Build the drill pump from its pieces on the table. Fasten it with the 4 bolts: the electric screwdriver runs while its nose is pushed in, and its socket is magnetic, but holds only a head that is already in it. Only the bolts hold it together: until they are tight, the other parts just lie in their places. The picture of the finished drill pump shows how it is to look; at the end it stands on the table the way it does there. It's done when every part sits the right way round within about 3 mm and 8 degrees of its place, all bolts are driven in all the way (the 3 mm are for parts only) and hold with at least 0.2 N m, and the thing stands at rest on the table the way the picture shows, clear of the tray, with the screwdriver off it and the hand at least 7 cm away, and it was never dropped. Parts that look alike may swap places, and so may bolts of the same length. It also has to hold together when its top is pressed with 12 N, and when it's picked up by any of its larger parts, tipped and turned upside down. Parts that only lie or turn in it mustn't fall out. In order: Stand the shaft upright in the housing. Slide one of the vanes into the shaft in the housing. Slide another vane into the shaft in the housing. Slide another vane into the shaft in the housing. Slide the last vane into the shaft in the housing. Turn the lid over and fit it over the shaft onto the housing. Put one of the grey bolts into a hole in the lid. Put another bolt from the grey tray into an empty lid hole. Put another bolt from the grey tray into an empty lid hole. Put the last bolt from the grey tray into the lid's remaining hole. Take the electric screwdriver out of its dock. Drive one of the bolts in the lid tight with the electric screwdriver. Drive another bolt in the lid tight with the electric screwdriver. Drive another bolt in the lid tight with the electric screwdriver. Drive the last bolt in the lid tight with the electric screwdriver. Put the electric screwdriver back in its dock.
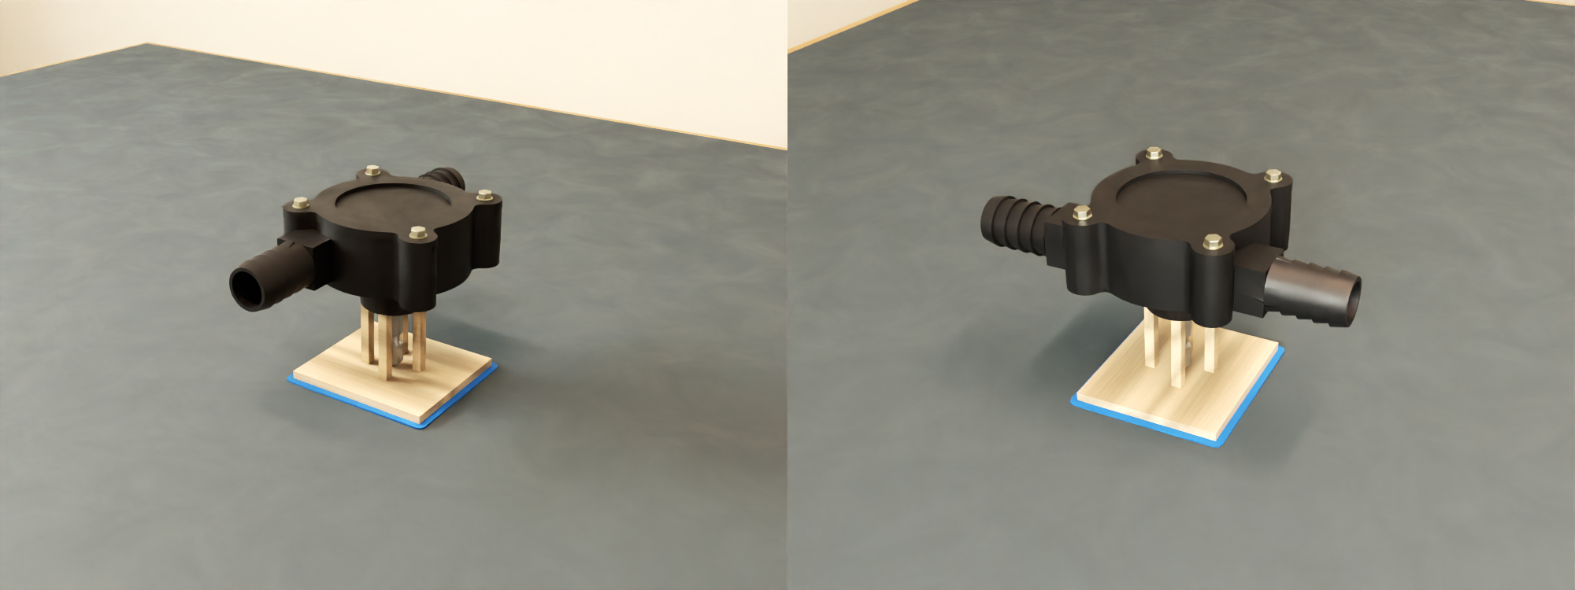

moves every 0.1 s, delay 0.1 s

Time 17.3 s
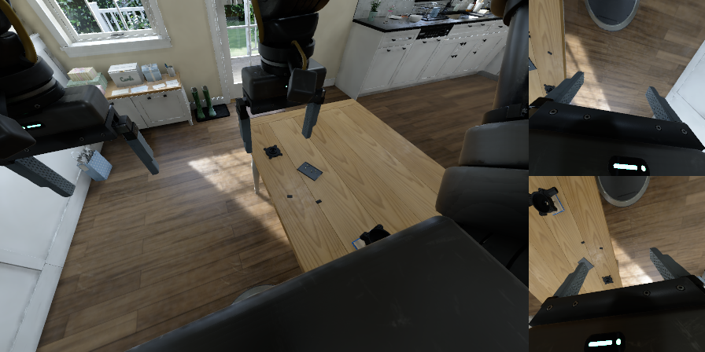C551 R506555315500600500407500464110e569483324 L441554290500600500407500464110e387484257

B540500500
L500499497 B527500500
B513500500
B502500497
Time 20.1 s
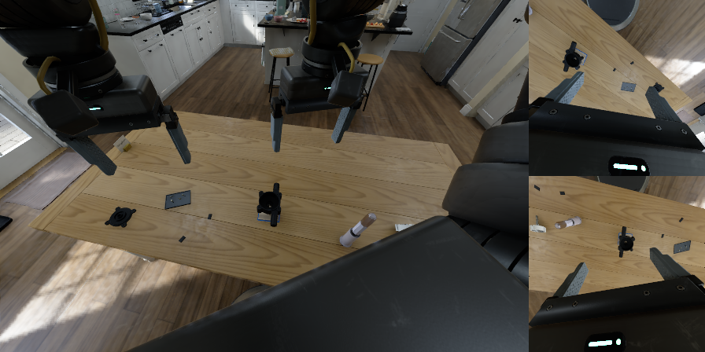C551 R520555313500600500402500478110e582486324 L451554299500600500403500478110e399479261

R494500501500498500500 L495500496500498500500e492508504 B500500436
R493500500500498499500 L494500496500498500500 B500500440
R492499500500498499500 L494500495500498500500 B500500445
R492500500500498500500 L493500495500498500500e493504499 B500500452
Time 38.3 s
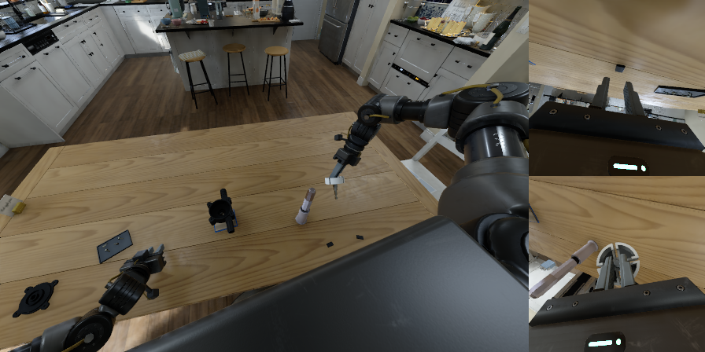C551 R569643363463589473574546550012e618551332 L398671299480566572404500473026e359603215

R450469486512499532500
R451471486512499529500
R451474485513499526500
R450477486514500522500
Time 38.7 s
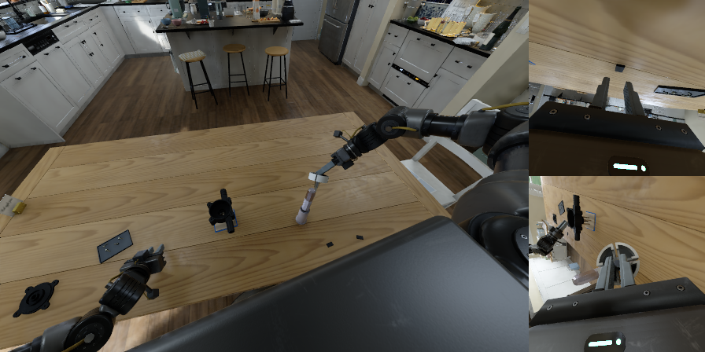C551 R549631358428568484548564561012e631554319 L398672299480566572404500473026e359603215

R450481486514500517500
R450484486514500513500
R449488486515499509500e490507511
R449491486515499505500
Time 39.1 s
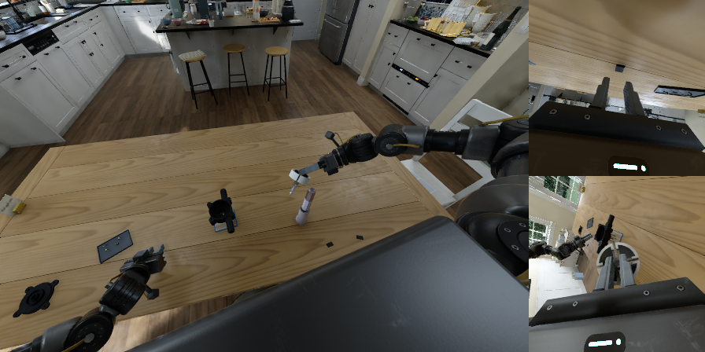C551 R529623352414550495532561573012e633558317 L398672299480566572404500473026e359603215

R450494486514499501500
R450498485514498497500
R450500485514497494500e465505532
R451502486514496490500
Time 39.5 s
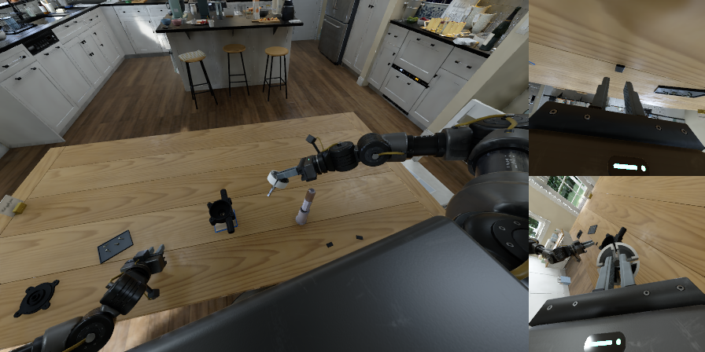C551 R509621346413549504529545585012e625562325 L398672299480566572404500473026e359603215

R451504486514495487500
R453505486514494485500
R454506486513493484500e428484539
R458506487512492484500
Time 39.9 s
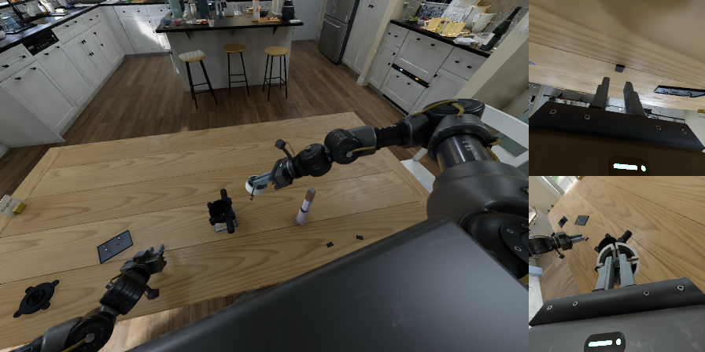C551 R489623340421561509528522593012e604561340 L398672299480567572404500473026e360603215

R464506489510493485500
R473505491508494488500
R483503494505496492500
R491501497503498496500
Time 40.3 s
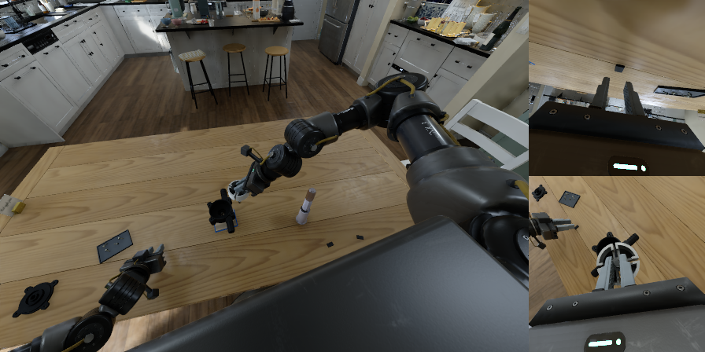C551 R475625336434575512521503598012e576552351 L399671299480567572404500473026e360603215

hold
R500500499
hold
hold
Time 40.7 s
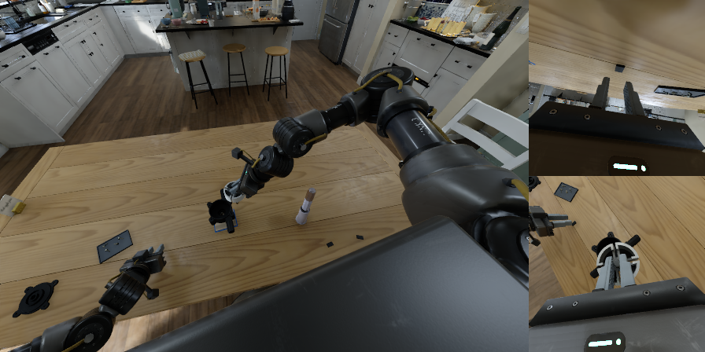C551 R472625335437577513519500598012e570551352 L398671299480567572404500473026e359603215

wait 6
R499499500
R496499499
R492499498
R484499496
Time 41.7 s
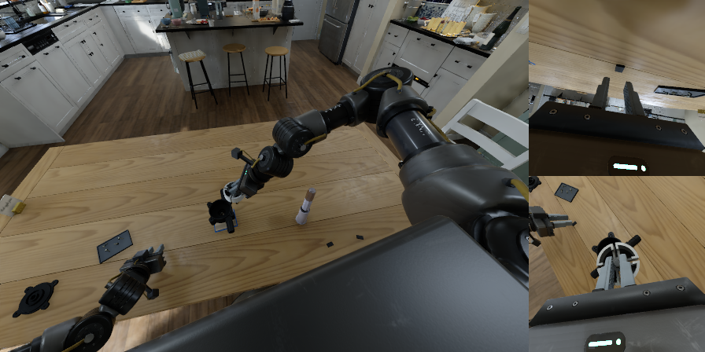C551 R471625335437577513519500598012e569551352 L398671299480567572404500473026e359603215

R476499495
R471501494501500500500e467499501
R470503494501500501500 Le501500500
R476507495
